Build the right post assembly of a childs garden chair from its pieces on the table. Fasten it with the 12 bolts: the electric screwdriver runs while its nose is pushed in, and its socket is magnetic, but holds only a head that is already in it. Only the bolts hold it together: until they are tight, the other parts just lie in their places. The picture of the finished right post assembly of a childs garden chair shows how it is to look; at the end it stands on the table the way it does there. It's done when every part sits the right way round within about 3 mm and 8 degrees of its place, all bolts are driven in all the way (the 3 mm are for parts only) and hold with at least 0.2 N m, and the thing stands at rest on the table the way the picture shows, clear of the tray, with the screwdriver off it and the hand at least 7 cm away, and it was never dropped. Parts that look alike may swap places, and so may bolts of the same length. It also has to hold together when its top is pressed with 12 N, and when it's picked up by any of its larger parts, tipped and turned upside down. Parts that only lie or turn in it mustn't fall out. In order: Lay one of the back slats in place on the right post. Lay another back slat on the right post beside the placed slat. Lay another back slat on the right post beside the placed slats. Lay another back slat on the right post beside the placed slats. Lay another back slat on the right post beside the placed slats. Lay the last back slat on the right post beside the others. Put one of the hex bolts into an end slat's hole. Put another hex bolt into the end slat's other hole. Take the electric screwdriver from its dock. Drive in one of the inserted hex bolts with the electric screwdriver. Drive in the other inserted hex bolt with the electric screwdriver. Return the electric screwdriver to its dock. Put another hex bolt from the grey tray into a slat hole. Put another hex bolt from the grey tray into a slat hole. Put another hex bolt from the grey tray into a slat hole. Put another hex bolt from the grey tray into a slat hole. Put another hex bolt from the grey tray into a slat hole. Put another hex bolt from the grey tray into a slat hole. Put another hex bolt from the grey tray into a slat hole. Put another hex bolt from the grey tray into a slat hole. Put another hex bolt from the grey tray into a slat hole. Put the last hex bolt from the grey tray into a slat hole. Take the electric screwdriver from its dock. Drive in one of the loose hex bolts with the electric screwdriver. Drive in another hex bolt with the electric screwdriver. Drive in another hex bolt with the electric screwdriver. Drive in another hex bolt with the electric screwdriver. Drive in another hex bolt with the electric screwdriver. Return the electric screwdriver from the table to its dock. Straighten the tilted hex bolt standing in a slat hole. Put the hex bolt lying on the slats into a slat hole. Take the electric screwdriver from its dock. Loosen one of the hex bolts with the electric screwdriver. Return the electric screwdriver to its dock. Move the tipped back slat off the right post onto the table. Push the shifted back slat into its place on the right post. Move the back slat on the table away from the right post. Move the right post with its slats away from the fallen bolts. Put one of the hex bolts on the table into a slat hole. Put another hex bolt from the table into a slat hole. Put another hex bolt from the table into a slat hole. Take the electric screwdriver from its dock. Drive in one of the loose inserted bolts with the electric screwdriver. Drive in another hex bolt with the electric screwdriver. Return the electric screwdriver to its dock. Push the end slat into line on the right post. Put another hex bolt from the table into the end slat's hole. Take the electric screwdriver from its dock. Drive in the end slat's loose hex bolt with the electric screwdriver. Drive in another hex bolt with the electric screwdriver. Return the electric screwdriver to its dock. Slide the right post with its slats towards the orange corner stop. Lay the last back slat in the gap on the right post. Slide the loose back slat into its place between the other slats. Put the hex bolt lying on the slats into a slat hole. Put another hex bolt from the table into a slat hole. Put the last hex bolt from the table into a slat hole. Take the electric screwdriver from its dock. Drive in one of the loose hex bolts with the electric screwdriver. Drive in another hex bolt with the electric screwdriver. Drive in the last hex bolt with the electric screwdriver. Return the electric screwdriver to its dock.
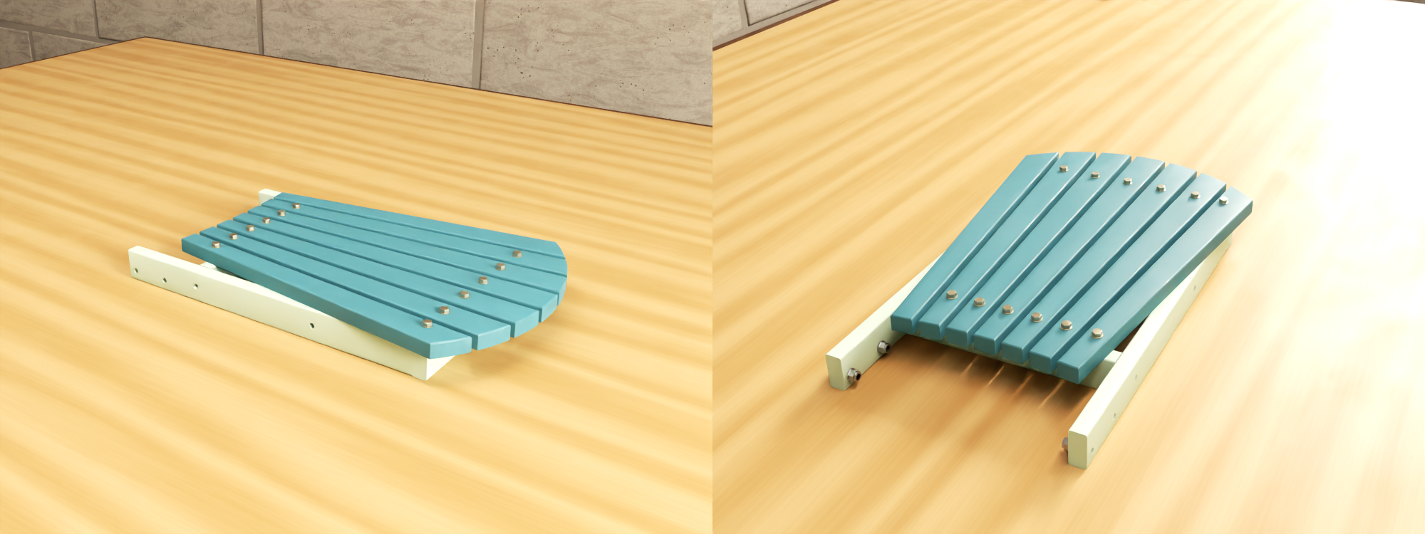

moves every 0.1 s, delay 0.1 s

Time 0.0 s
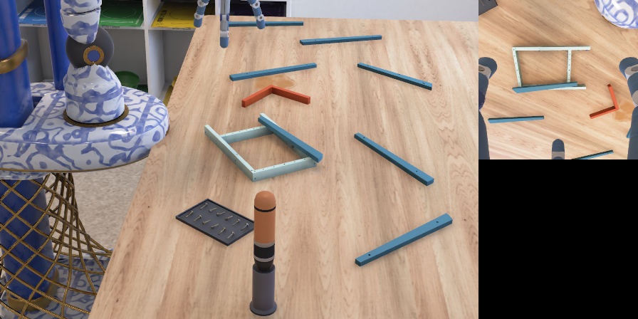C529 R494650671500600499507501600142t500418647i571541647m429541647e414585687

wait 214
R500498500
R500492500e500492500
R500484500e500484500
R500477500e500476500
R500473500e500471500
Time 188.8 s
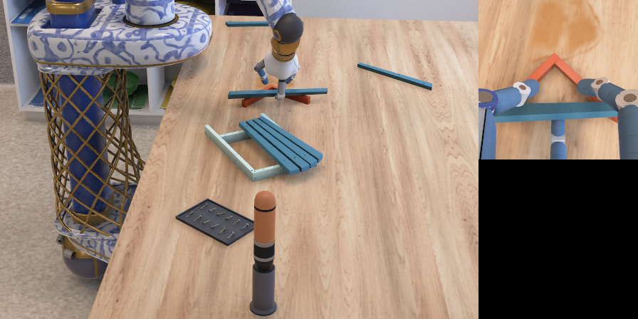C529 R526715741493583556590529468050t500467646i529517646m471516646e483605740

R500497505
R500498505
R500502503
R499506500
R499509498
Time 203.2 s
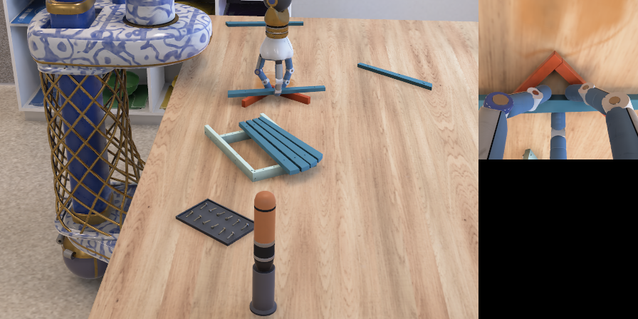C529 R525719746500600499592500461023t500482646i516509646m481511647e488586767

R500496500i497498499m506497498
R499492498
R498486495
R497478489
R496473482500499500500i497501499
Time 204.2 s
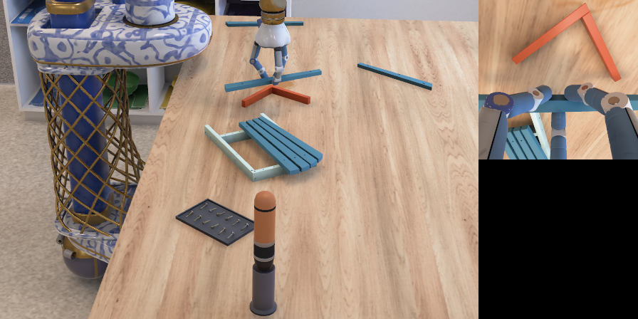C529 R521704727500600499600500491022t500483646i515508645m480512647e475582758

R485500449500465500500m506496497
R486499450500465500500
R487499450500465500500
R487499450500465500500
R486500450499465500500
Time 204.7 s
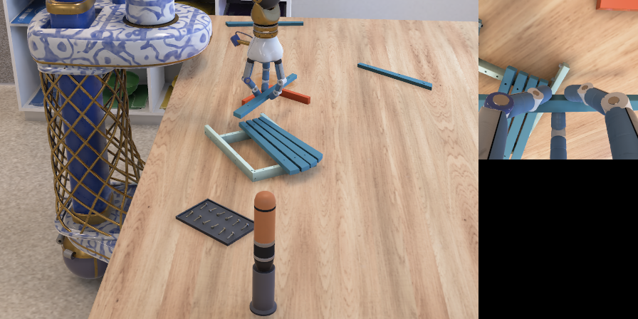C529 R515704700499600500586501551022t500483646i515508645m481512647e467591741

R486500451499466500500
R487500453499466500500
R488500456500469500500
R489500459500471500500
R491501463499474499500
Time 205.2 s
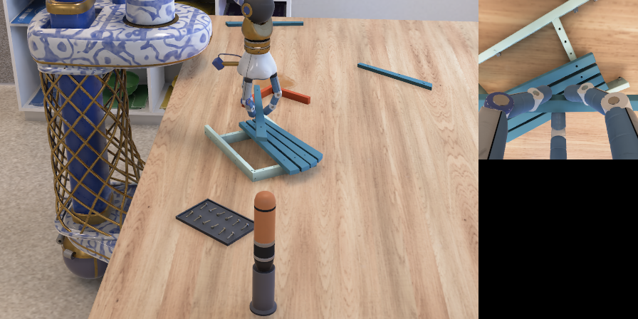C529 R510703678499600500547500588022t500483646i515508645m481511647e462602730

R492502468499477499500i497501499
R492502473499484500500
R494503476499491500500
R496506482499496500500
R497509488
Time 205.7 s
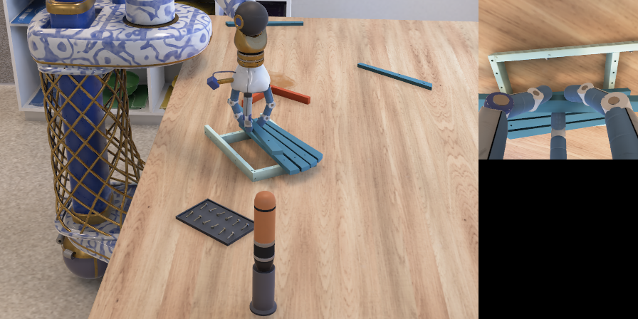C529 R507704661500600500514500599022t500483646i515508645m481511647e461615723

R498507494
hold
hold
Ri498502500
hold
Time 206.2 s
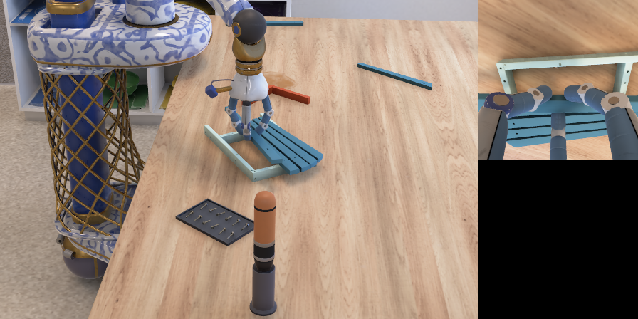C529 R506707658500600500513500599022t500483646i515508645m480511647e462620721

hold
hold
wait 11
R500504500
R500513500500499500500
R500519500
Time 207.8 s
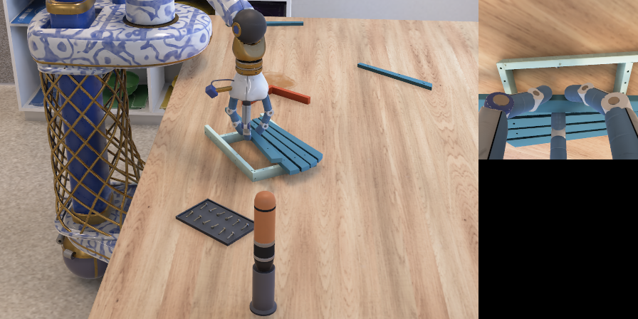C529 R506708658500600500513501599022t500483646i515508646m480512647e462621721

R500520500
R500517500
R499513500
R499508500
R500503499
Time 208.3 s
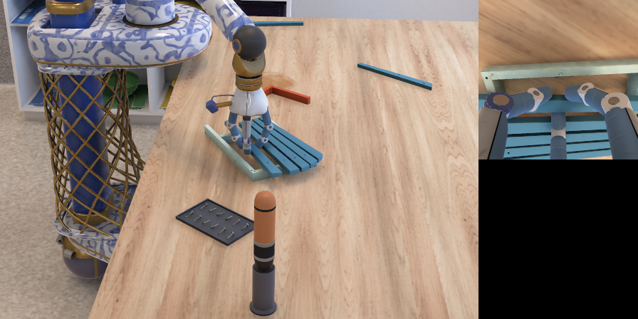C529 R506717658500600500512500599022t500483646i515508646m481512647e463625720

Ri497501499
hold
hold
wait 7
Rt500501499
hold
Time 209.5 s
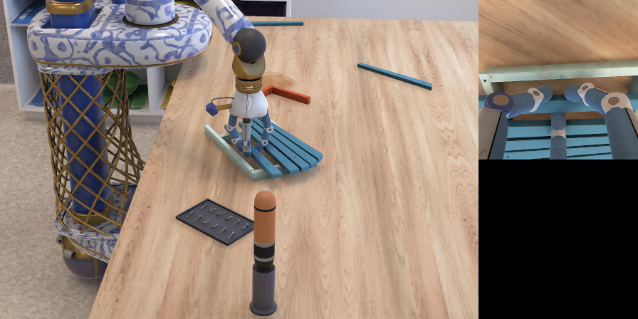C529 R506718657500600499512501599022t500483646i515508645m481512647e463626720

Rt500501500
hold
hold
R499499501
hold
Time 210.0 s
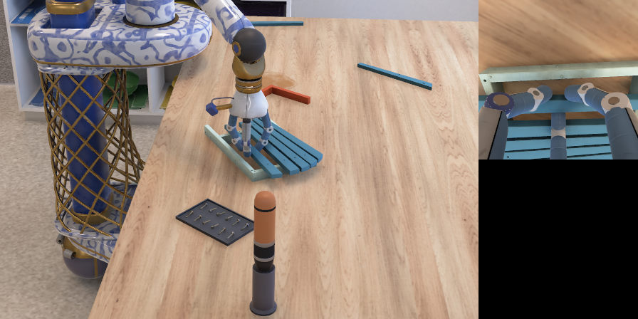C529 R506718658500600499512501599022t500483646i515508645m480512647e463625720

R500500501m505497498
Rt500501500i499500500m502499499
Rt500499500i501500500m499500500
Rt500498500i501501500m499501500
Rt500497500i502501500m499501500
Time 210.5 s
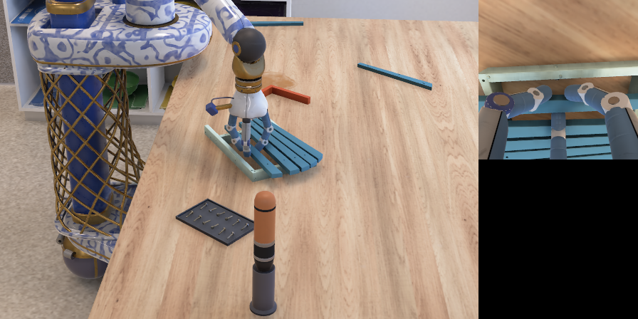C529 R506718658500600499512501599024t500482646i516508646m479512647e463625720

Rt500497500i502502500m498501500
Rt500496500i504502500m497502500
Ri503502500
hold
hold
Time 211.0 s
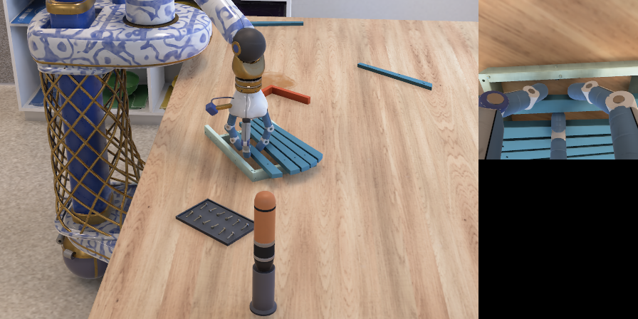C529 R506718658500600499512501599032t500477646i519511646m477514647e463625720

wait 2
R500499500500500499500
R499497500501500496500
R498494499503500491500t500499500m500499500
R497493499505500488500t500498500i501501500m502499499
R496494499505501487500t500496501i503502501m501499500
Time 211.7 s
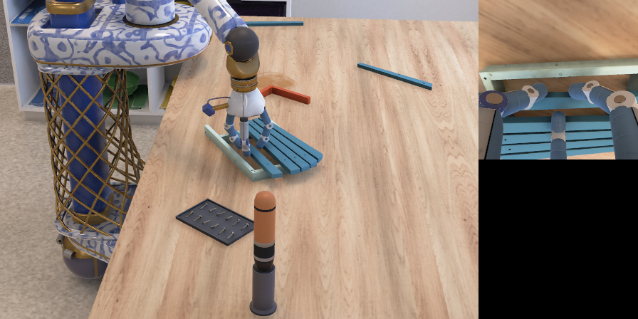C529 R505716658510599504512495599033t500476646i520511646m476514647e457625718

R497496500503501491500t500491500i508505501m496502500
R499498500t500487500i512507501m490506500
R502499501t500484500i515509501m486508500
R504500502t500483500i516509500m484509500
R504500503t500482500i516510500m484509500
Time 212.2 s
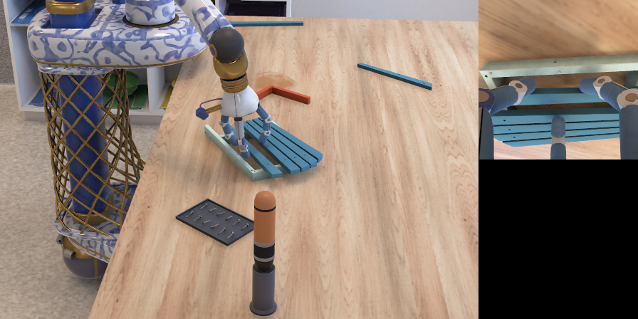C529 R505715658518598507512491599068t500457647i536521647m464521647e453624718

R504501503t500482500i516510500m484509500
R504501502t500482500i516510500m484509500
R504501502t500483499i516509499m484509499
R504501503t500483499i516509499m484509499
R503501503t500484500i515508499m485509499
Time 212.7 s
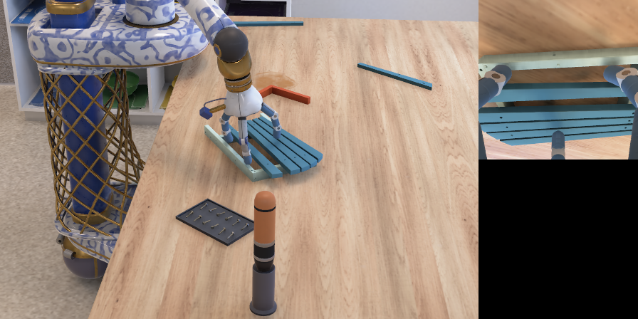C529 R508715659518598507512491599125t500429646i561535647m439535647e454624718

R503500503t500491501
R504500502t500496501i505503500
R504500502t500497499
R504500502t500499499
R504499503
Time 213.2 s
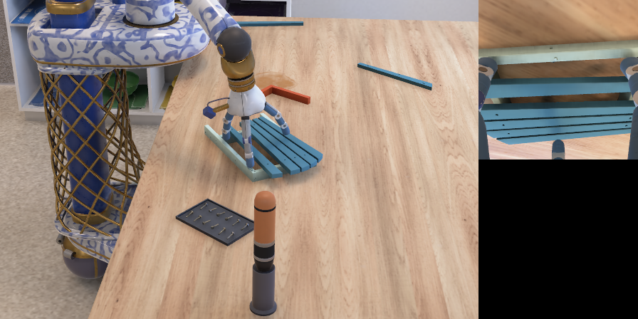C529 R509716661518598507512491599142t500418646i571541646m429541646e455624718

R504499503
R503500502
R502500501
R502500501
R504499502
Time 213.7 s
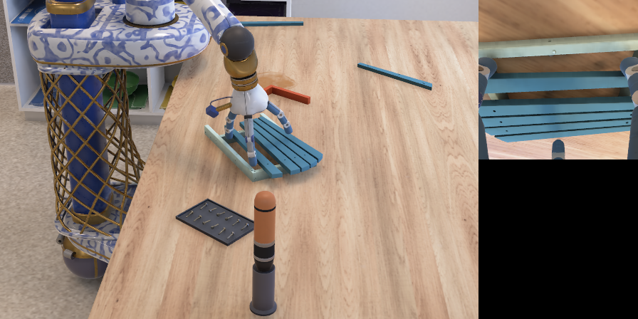C529 R511715662518598507512491599142t500418646i571541647m429541646e456623718

R505500502
R506500503
R507500503
R508500503
R507500502
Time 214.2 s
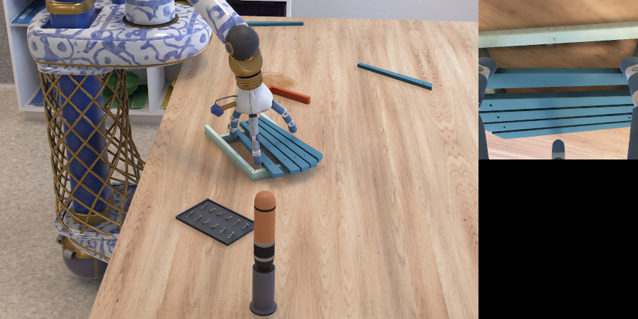C529 R514715663518598507512491599142t500418646i571541647m429541646e457623719

R505500502
R504499502
R503499501
hold
hold
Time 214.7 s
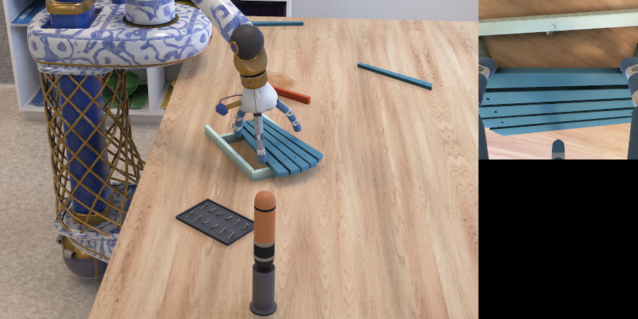C529 R516715664518598507512491599142t500418646i571541647m429541646e459623719

R500500500
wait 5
R499498500
R498492500500500501500
R497485499499500503500
R499477500498500505500e503488505
R500472501498500507500
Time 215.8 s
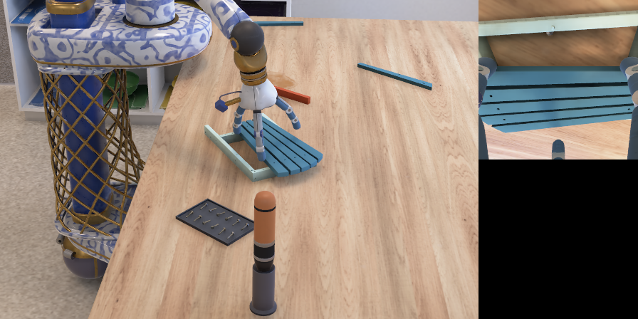C529 R515711664515599505512493599142t500418646i571541647m429541646e459620720

R501471502498500507500
R502474503498500507500
R502477503498500506500
R501480502498500505500
R501483501499500504500
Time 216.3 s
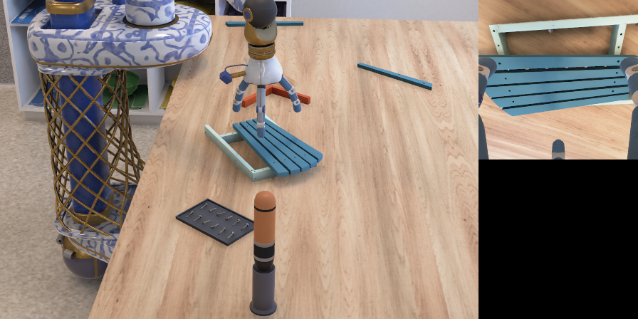C529 R515698665504600501513499599142t500418646i571541647m429541646e463613725

R501486501499499504500
R501492501
R499498501500500501500
hold
hold
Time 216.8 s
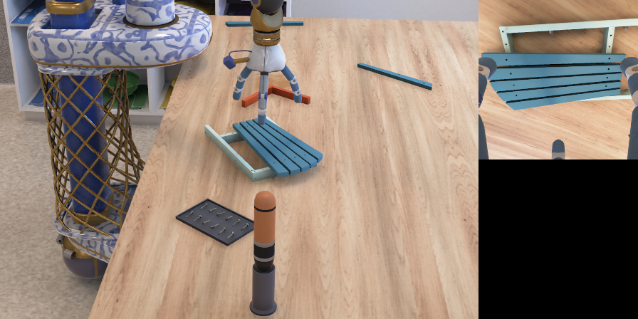C529 R515693665500600499512501599142t500418646i571541647m429541646e465612726

hold
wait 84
R500499501t500503500i498499500m502499500
R501499508500502500500t500506500i495497500m505497500
R502499519500505500500t500507500i495497500m506496500
R503499530500507500500t500510500i492495500m505497500
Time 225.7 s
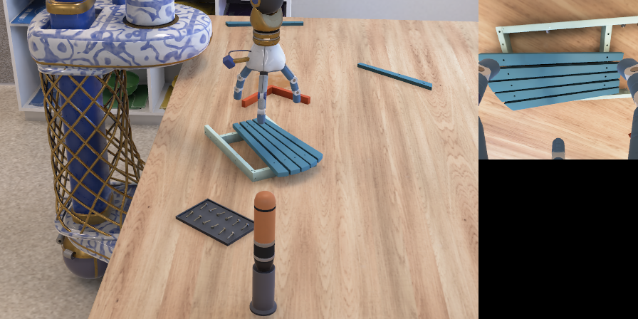C529 R516693669500600499516501599137t500424646i567538647m434538647e464608727

R504499538500509500500t500505500i495497500m505497500
R505500545500511500500t500507500i493496500m508495500
R505500551501512500500t500507500i491495500m510494500
R505500554501512500500t500507500i491495500m510494500
R505499555501513500500t500506500i491495500m510494500
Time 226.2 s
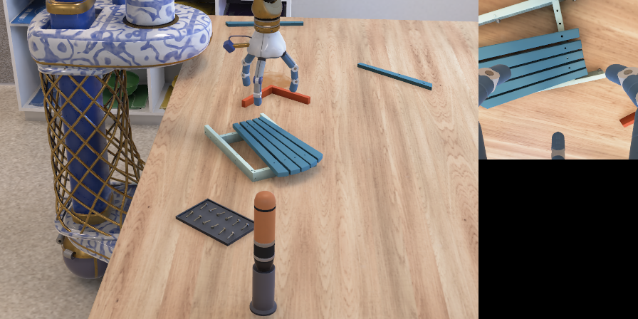C529 R517694692500600499535501594110t500436646i554531647m446531647e462591739

R506499555501513500500t500506500i491495500m511494500
R507499555501513500500t500506500i491494500m510495500
R506499554501513500500t500507500i490494500m511494500
R506499554501513500500t500508500i490494500m505497500
R506499554501512500500t500508500i490494500m507496500
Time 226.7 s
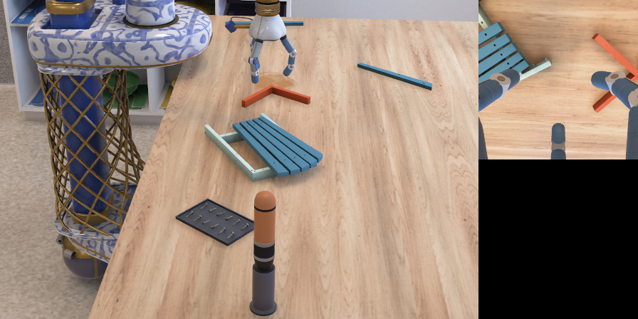C529 R518693721500600499556501583082t500446647i541523647m461523647e463579754

R506499554501512501500t500508500i490494500m505497500
R506499554501513501500t500510500i495497500
R506499553501513500500t500512500i495498500m504497500
R506500554501513500500t500511500m504497500
R506500554501513500500t500505500m504498500e503491521
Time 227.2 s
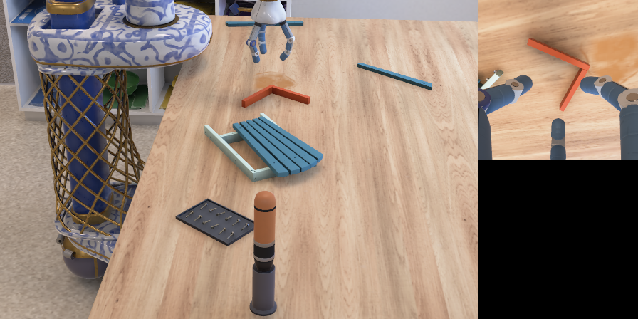C529 R519693746500600499572501569061t500460647i532518647m466519647e465573766

R506500554501513500500i497498499
R505500554501512500500t500501500i500499500m502499500
R506500554501512500500
R506499553501513500500
R506499553501513500500
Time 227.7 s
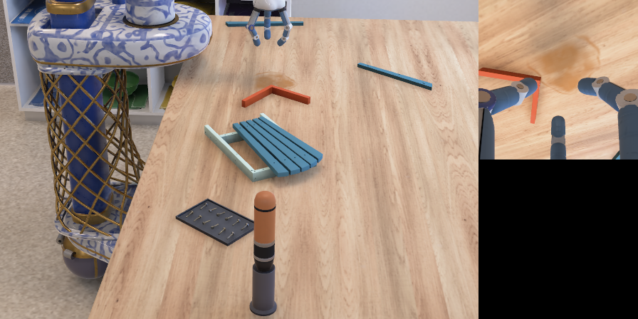C529 R521693774500600499586501551054t500464647i530517647m470518647e467570778

R506499554501513500500
R506499555501513500500
R506499555501513500500
R506499554501513500500
R506500554501513500500
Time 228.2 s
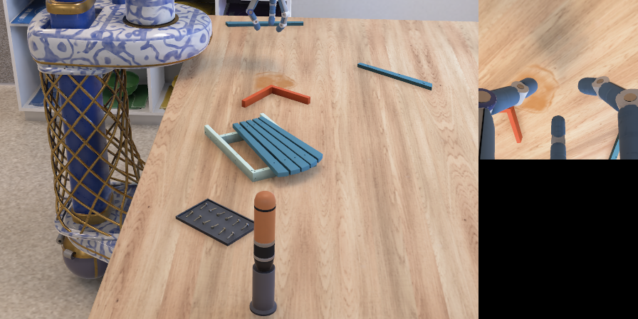C529 R522693806499600499596501527054t500465647i530517647m470517647e471569792

R505500554501513500500
R504500554501513500500
R504500554501513500500
R504500554500513500500
R502500554500513500500
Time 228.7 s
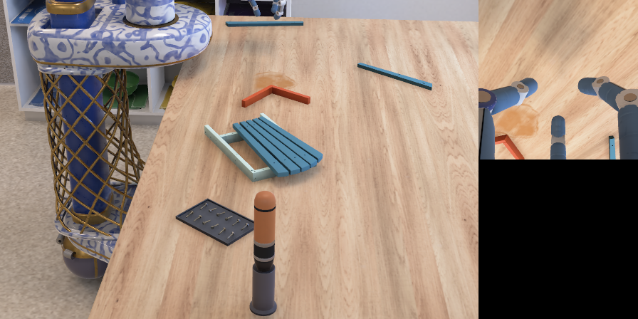C529 R523693834499600499600501503054t500465647i530517647m470517647e476571804

R501499554501513499500
R500499555501513499500
R500500555501513500500
R500500554501512500500
R500499552501512499500
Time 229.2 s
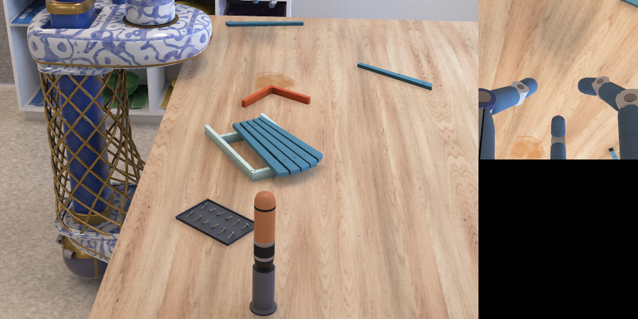C529 R522693860499600500598501482054t500465647i530517647m470517647e479575815

R500499549500512499500e508512524
R500499546501511500500
R500499541501510500500i500501500
R500499537501509500500
R500499533501508499500
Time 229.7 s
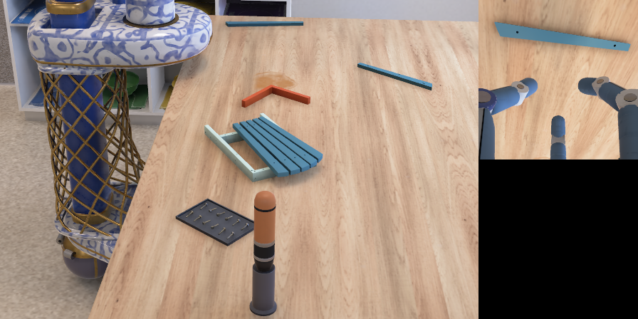C529 R521692884499600500593501463054t500465647i530517647m470517647e483582829

R500500528501506499500
R500500522500505500500
R501499518500504500500
R500499511500503500500
hold
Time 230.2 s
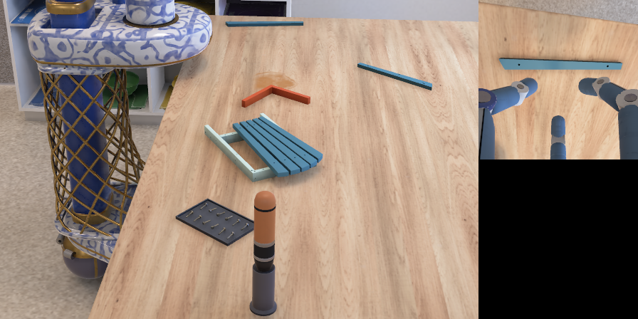C529 R520692897499600500588501453054t500465647i530518647m470517647e483588838

hold
R500500500
hold
R500500500
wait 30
R500505500
R500514500
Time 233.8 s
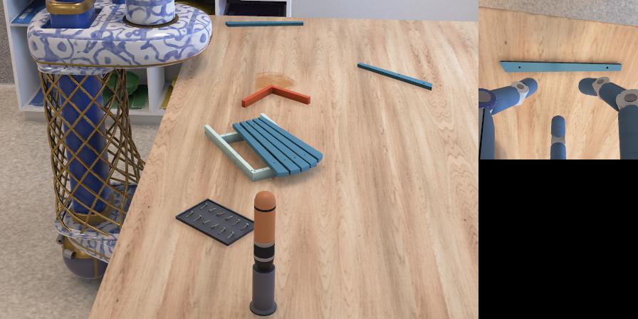C529 R520692897499600500588501453054t500465647i530518647m470517647e483588838

R500524500500501500500
R500531500
R500535500499501499500
R500535501499501499500
R500533501
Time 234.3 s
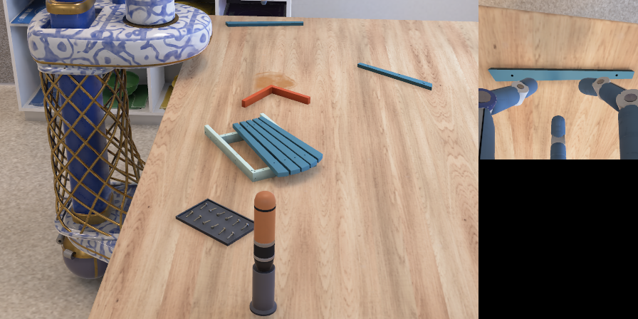C529 R520707897499600499588500452054t500465647i530518647m470517647e487595844

R500530500500501500500
R500526499
R500522500
R500517500
R500512500
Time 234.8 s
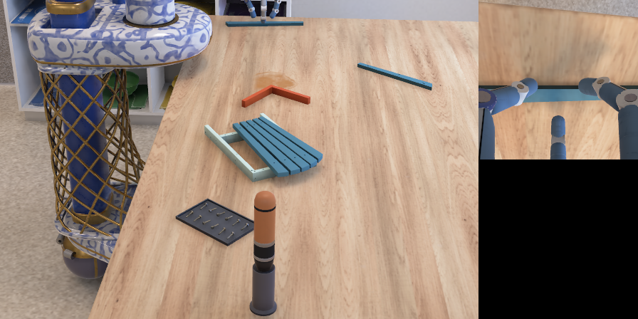C529 R520721897499600498587500451054t500465647i530518647m470517647e489603848

R500508499
hold
hold
hold
hold
hold
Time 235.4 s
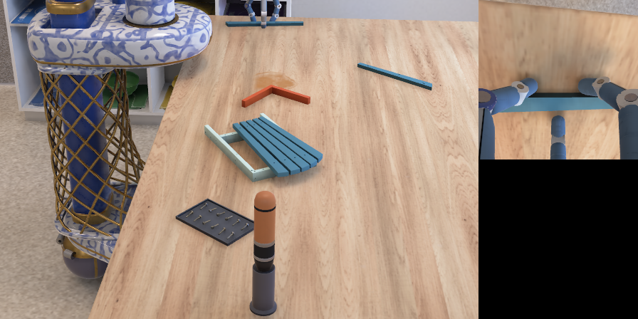C529 R520723897500600499587500451054t500465647i530517646m470517647e490604849

Rt500502500i498499500m502499500
Rt500508500i493496500m507496500
Rt500512500i490494500m510494500
Rt500512500i490494500m511494500
Rt500510500i490494500m509495500
Rt500504499i495498499m505497498
R500501500500500500500t500503498i496498498m505497497
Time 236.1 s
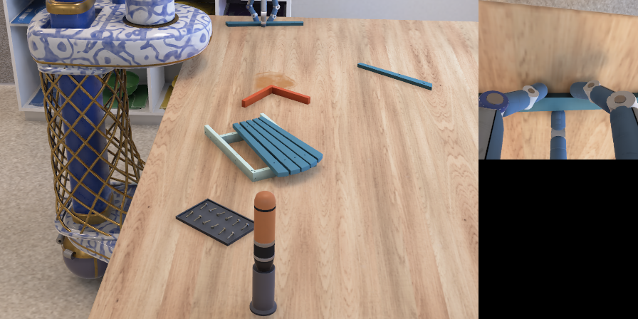C529 R520723897500600499587500451028t500478647i519511647m481511647e490604849

Rt500505498i496498498m507496497
Rm506496498
Ri496499499
hold
Ri497501499
hold
Rm505495498
Ri497501500
hold
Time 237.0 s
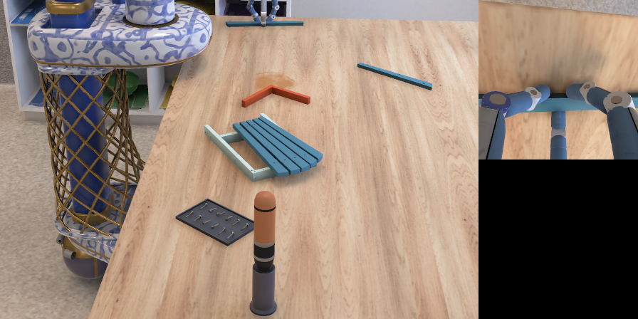C529 R520724897500600499587500451024t500480646i517509646m482511647e490604849

hold
hold
hold
Ri497502499
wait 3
R500499500
R500498500
R500497500
R500494498i497498499m506496497
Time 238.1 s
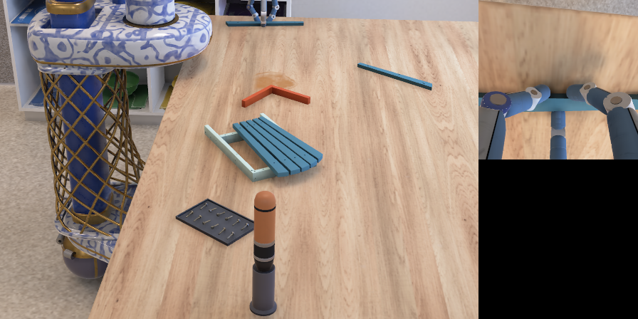C529 R520723897500600499587500451025t500481646i517510646m481511647e490604848

R500488496
R501480492
R502472487
R503467479
R504466469
